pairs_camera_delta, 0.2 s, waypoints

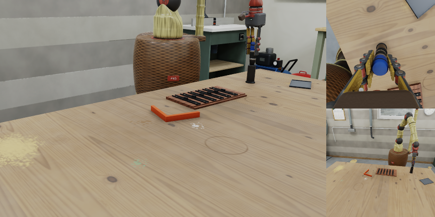R 444 -286 1588, 4 93 36, 45 30 -84, 31. Base. Camera 389, 2 -95 -32

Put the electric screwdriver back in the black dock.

position x=-1 y=+7 z=+1 rotation rx=+0.1 ry=+0.0 rz=-0.1 grip=-31
